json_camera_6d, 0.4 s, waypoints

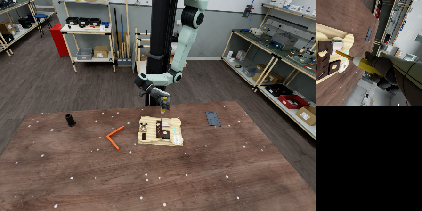R 48 45 887, 22 91 -36, 93 -8 35, 0, tips 80 114 95, 28 41 85, 6 39 69, -16 37 60. Base. Camera 1592, 9 -73 -68
{"arm": {"position": [0.048, 0.045, 0.887], "rotation": [-0.292, 0.415, 0.862, 0.931, -0.082, 0.355], "gripper": 0.000, "thumb": [0.080, 0.114, 0.095], "index": [0.028, 0.041, 0.085], "middle": [0.006, 0.039, 0.069], "ring": [-0.016, 0.037, 0.060]}, "base": [0.000, 0.000, 0.000]}

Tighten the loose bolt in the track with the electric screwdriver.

{"arm": {"position": [0.051, 0.040, 0.913], "rotation": [-0.284, 0.412, 0.866, 0.937, -0.071, 0.341], "gripper": 0.000, "thumb": [0.079, 0.114, 0.096], "index": [0.028, 0.041, 0.082], "middle": [0.006, 0.042, 0.068], "ring": [-0.016, 0.042, 0.058]}, "base": [0.000, 0.000, 0.000]}
